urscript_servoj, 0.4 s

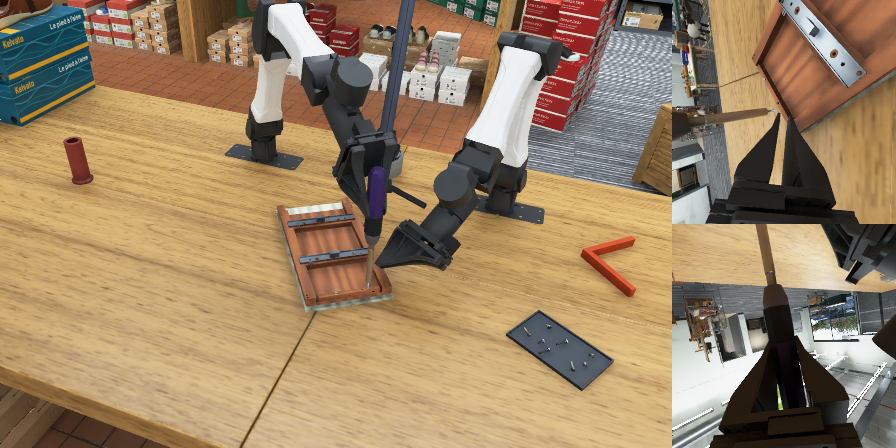R joints 45 23 81 12 91 0, 471 106 204, 65 63 -43, -69 72 0, 27. L joints 14 2 138 -7 75 84, 424 118 62, 62 -43 -65, -61 25 -75, 10. Camera 1211 289 725, -77 -26 -59, -34 94 3
servoj([0.7819, 0.4028, 1.4072, 0.2036, 1.5847, 0.0072]) # right
rq_move(162) # right
servoj([0.2507, 0.0407, 2.4044, -0.1296, 1.3095, 1.4743]) # left
rq_move(219) # left

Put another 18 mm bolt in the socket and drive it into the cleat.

servoj([0.7812, 0.4027, 1.4139, 0.2035, 1.5847, 0.0072]) # right
rq_move(198) # right
servoj([0.2549, 0.0690, 2.4193, -0.1671, 1.3125, 1.4743]) # left
rq_move(209) # left
